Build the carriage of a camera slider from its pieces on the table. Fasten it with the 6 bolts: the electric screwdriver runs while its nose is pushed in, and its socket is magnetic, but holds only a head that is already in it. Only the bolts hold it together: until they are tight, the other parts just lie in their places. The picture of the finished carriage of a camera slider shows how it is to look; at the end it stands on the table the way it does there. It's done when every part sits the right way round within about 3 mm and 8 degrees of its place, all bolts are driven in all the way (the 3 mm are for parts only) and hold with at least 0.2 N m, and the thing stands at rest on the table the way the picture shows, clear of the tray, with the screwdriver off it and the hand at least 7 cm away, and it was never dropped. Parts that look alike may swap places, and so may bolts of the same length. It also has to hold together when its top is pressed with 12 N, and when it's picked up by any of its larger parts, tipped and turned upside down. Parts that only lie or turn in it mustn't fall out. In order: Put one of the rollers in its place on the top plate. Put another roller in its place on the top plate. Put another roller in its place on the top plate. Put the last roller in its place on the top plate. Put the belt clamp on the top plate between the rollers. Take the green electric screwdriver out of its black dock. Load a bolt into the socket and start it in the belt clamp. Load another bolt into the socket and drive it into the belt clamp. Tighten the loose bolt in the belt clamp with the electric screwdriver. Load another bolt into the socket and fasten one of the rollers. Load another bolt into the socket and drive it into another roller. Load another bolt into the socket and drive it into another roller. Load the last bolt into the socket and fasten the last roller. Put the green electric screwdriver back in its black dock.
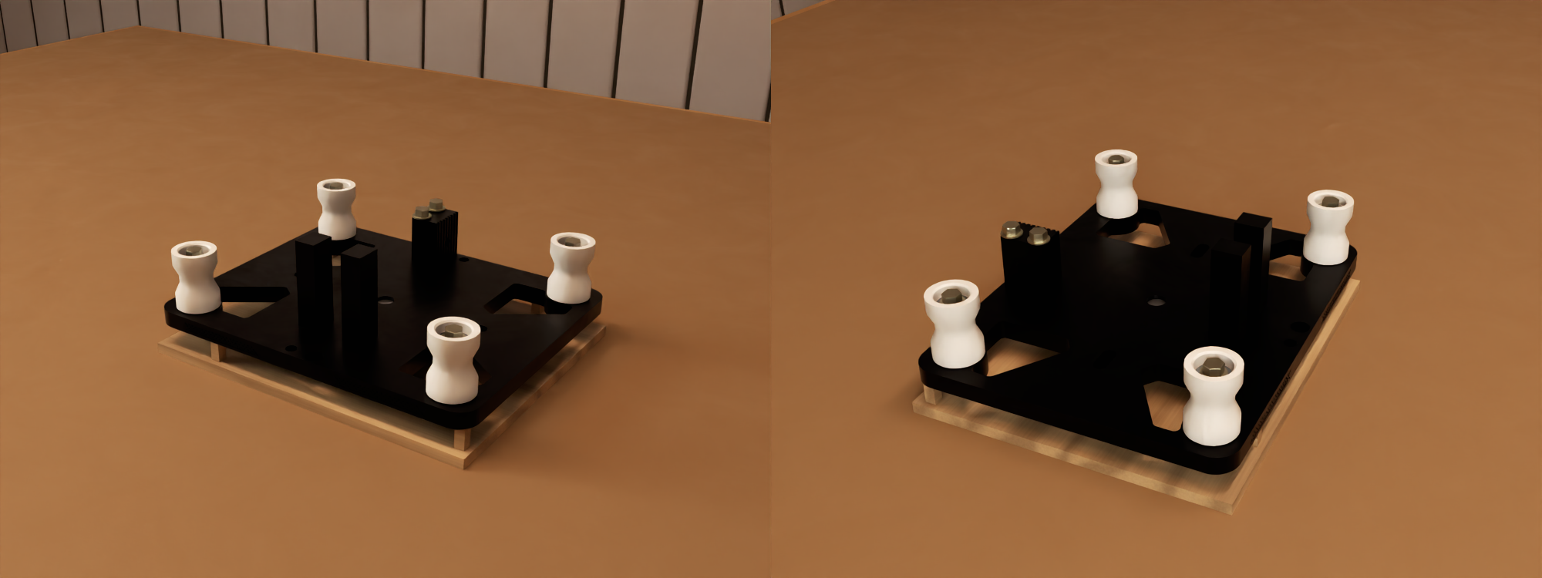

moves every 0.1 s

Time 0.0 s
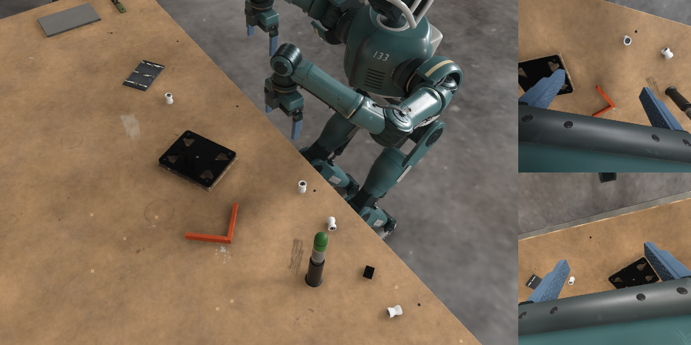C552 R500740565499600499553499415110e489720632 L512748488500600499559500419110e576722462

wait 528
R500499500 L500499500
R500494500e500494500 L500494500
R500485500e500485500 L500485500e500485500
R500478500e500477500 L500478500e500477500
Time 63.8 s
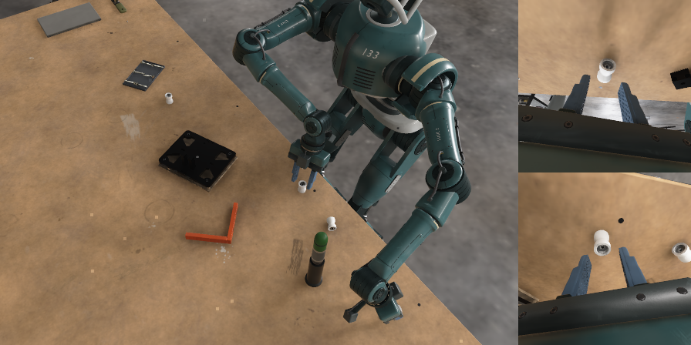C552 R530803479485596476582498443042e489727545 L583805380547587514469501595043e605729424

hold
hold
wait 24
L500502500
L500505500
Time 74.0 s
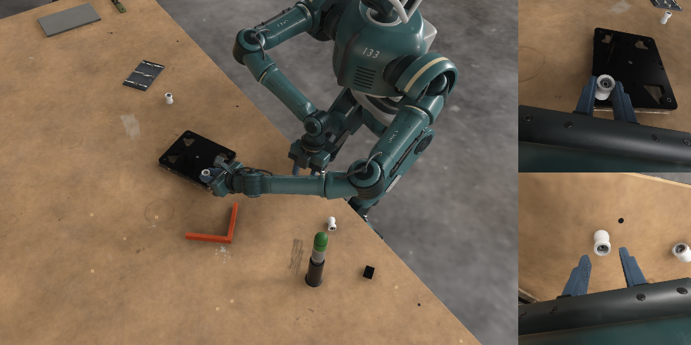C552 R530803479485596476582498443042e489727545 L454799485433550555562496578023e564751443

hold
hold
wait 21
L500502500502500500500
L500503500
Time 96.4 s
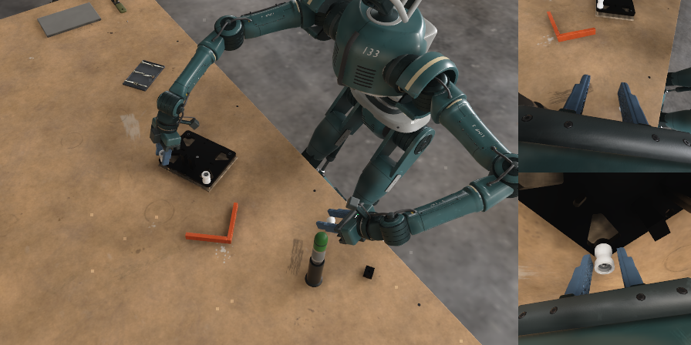C552 R421804504475596485549499413037e473736573 L538780433436559550564504577042e643731431

R500494500 L506515512474507492500
R500488500 L507516513472509490500
R500482500 L507516512471511489500
R499478503500501499500 L507516511471512487500
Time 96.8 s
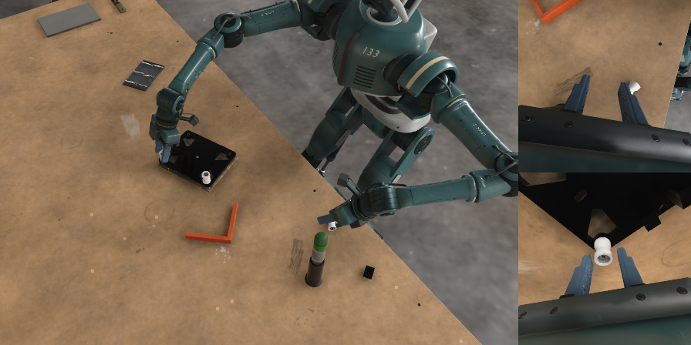C552 R421799504475596485550499413037e473733574 L541787438451582529575523562042e643731430

R499477508501502499506 L507515511472513486500
R499480517501503498500 L508514511474513485500
R499486526501504497500 L509514512475513484500
R498494537501505496500 L508513512476514483500e461502489
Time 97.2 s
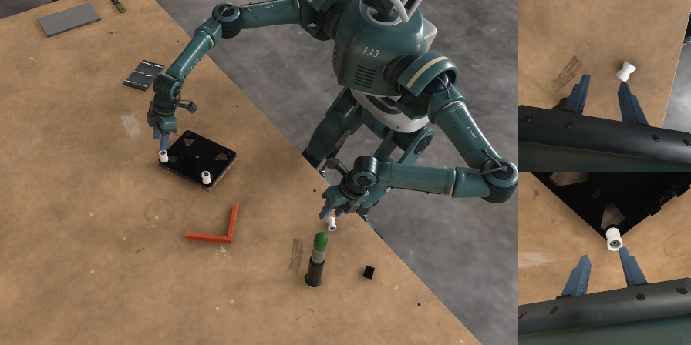C552 R421791511477596487546499411043e471728581 L544793444474596501590524536042e633732427

R498502545501507495500 L507513512478514481500
R498506551501508494500 L506513510481512482500
R497506553501508494500 L506514510485511484500
R497507553502508494500e501498536 L505514507489508488500
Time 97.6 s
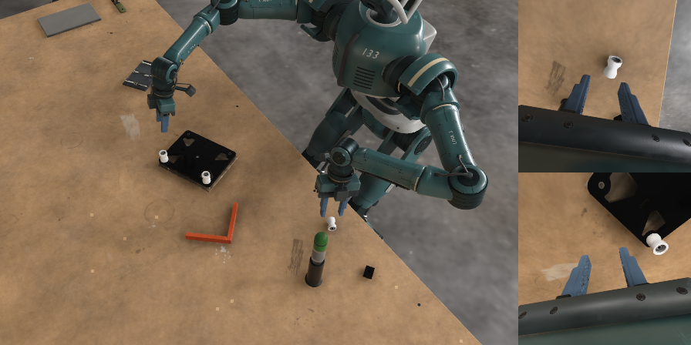C552 R420792532483598490536497407043e469729598 L547799448496597476599507514042e614734424

R497508553502508494500 L503513505493505492500
R497507553502508494500 L502511502497502496500
R498508553503508494500 L501508501
R499507551503508494500 L500504500
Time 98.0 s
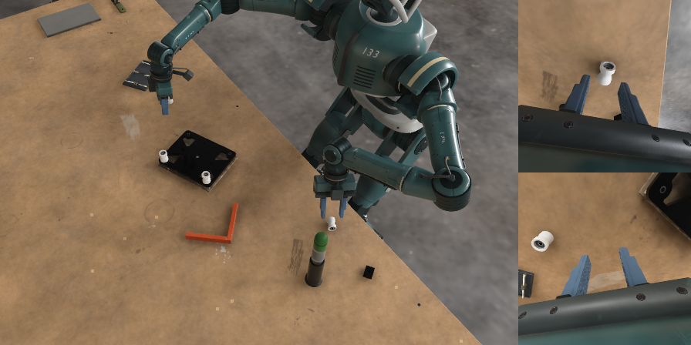C552 R418795554491599495524497403043e471729612 L548804449502595470600501510042e608736424

R499507550502508495500 L500502500
R498508545502508496500
R498510538502506496500
R499511527502504497500
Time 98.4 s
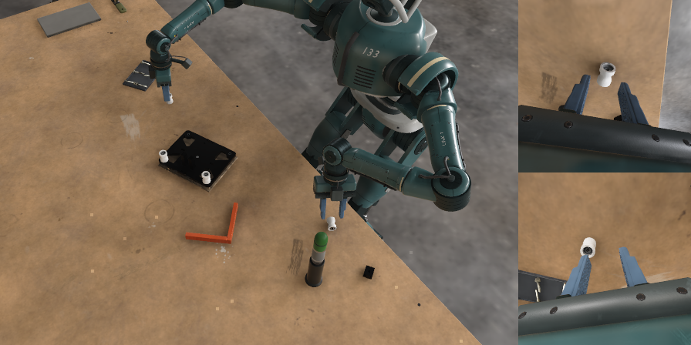C552 R418799573497600498513498401043e474730622 L548805449502595470600501510042e608736424

R499511518501503498500
R499509509
R500506504
R501504500501500500500
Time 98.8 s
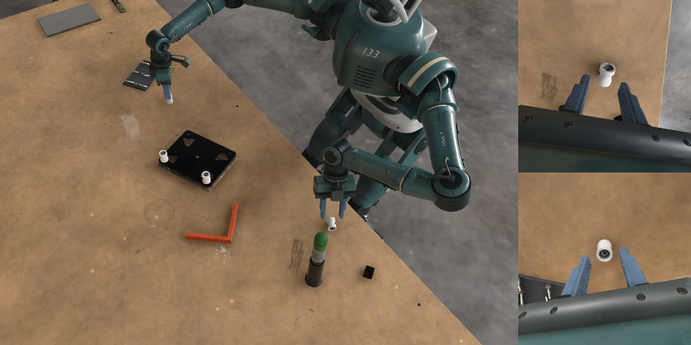C552 R417803578499600499510499401043e474732623 L548805449502595470600501510042e608736424

hold
hold
hold
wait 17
L500501500
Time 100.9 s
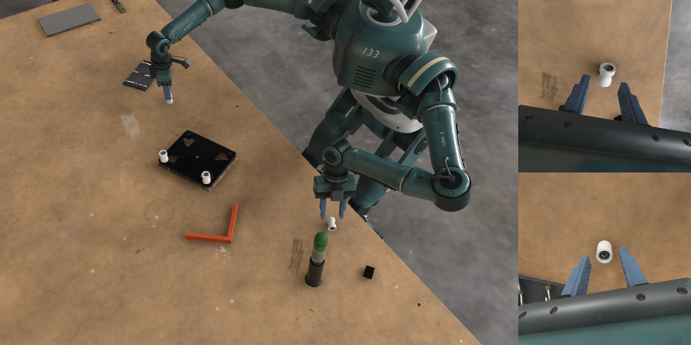C552 R417803578499600500510500401043e474732623 L548805449502595470600501510042e608736424

L500504500
L500508501
L501511501
L501513500
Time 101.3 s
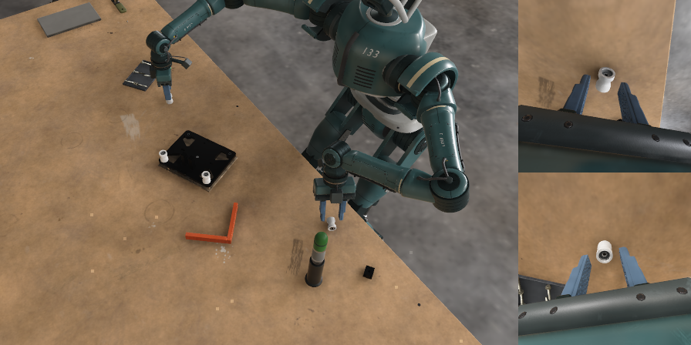C552 R417803578499600500510500401043e474732623 L548808450502595470600500510042e608737424

L500514499
L500511499
L500508500500500500473
L500504500
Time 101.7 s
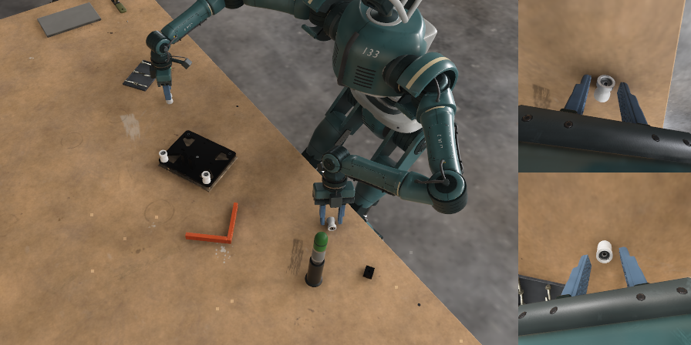C552 R417803578499600500510500401043e474732623 L548813449502595470600500510036e607739424

hold
hold
hold
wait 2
L500498500
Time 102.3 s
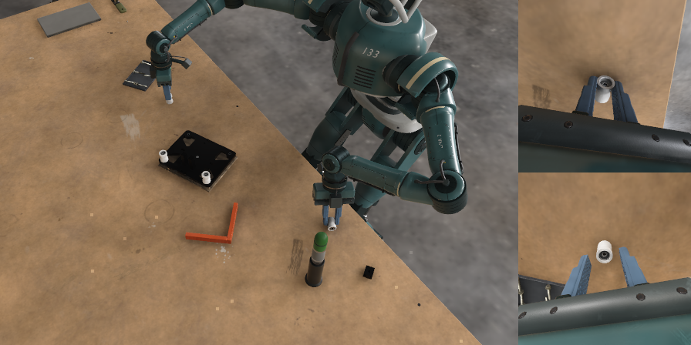C552 R417803578499600500510500401043e474732623 L548813449502595470600501510023e607739424

L501494500
L500488500
L499482500
L497477502501500500500
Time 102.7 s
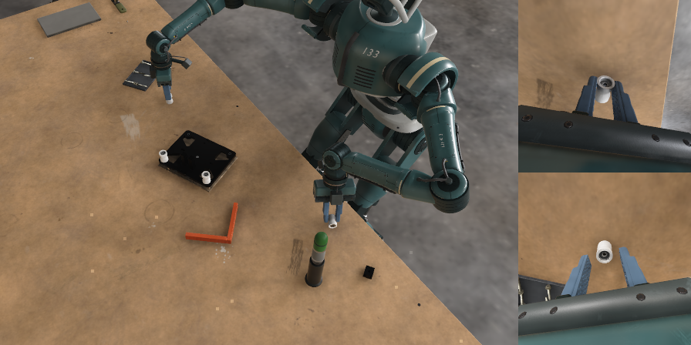C552 R417803578499600500510500401043e474732623 L548808449502595470600501510023e608737424

L494474504503500500500
L489477511507499501500
L481482517511499503500
L472488525516498505500
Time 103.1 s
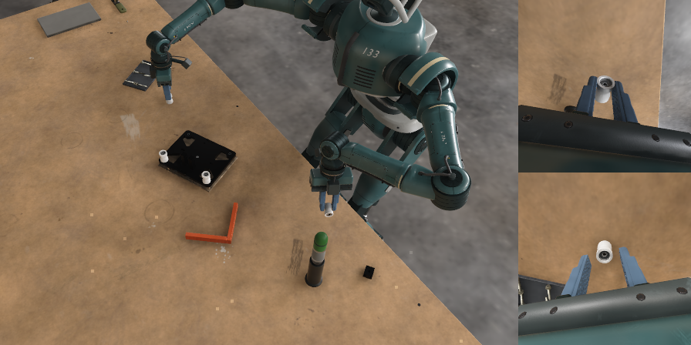C552 R417803578499600500510500401043e474732623 L544798454500598479599502510023e606734424

L464494531520498506500
L460498536523497506500
L458499537525497506500
L456499537526497507500
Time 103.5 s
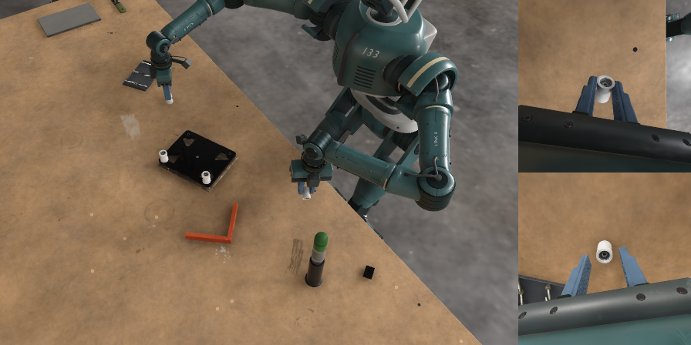C552 R417803578499600500510500401043e474732623 L527796469493599511599506516023e598737425

L455499537526497507500
L455498537525497506500e475516509
L456497537525497505500
L456496537526498505500
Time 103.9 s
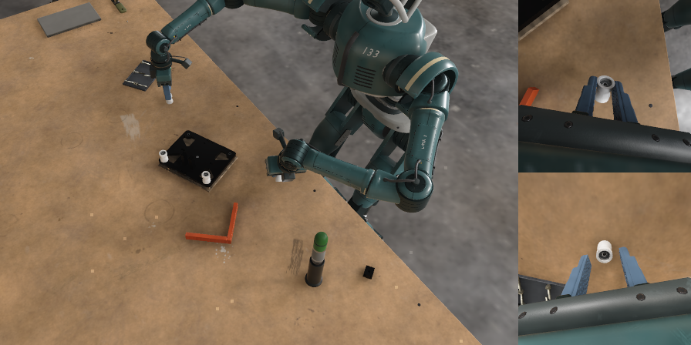C552 R417803578499600500510500401043e474732623 L508795485484587546597506522023e587745429

L457496537526498505500
L456496536526498504500
L455497536526498504500
L456497534525498503500
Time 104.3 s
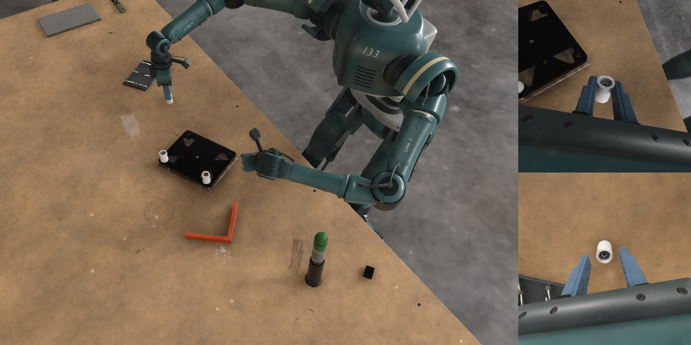C552 R417803578499600500510500401043e474732623 L489792500478562575597503526023e575757438

L459496532524498503500
L465499527521499503500
L473504521516499502500
L483510515511499501500
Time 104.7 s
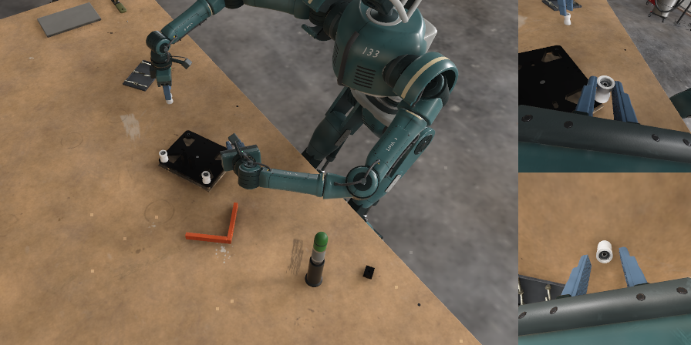C552 R417803578499600500510500401043e474732623 L474791512476536590596497527023e563766452

L491515509506499501500
L496516503503500501500
L499514501
L500510500
